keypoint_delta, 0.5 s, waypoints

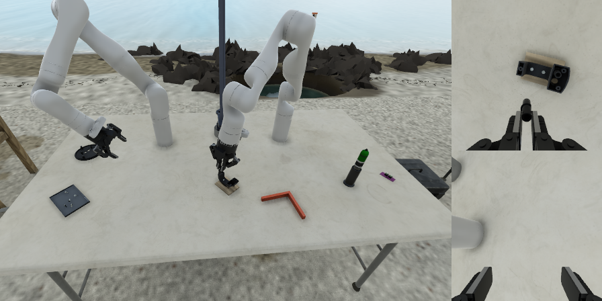R -459 602 767, 45 85 27, -22 40 -89, 78. L -5 584 644, -17 98 11, 82 20 -53, 11. Camera 741, 1 62 78, 100 -2 0

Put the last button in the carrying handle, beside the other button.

R416508571466539475441509472 L517532513528499476552511472
